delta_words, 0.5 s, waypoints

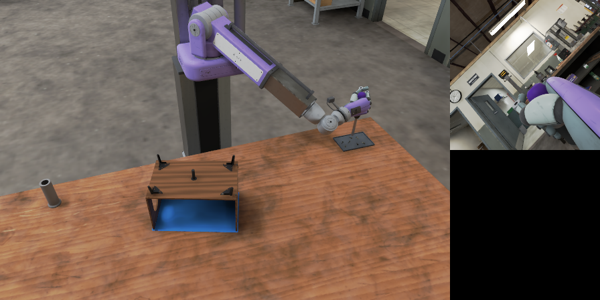R 552 818 1346, 37 -12 92, 88 -27 -39, 0, tips 36 65 102, 19 32 73, 5 29 74, -8 26 69, -20 27 69. Base. Camera 1031, -2 64 77, 100 3 0

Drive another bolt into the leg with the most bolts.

R right 1 down 8 tipnear 1 tipleft 1t498505497i501499488m500501498r500503484l503500483
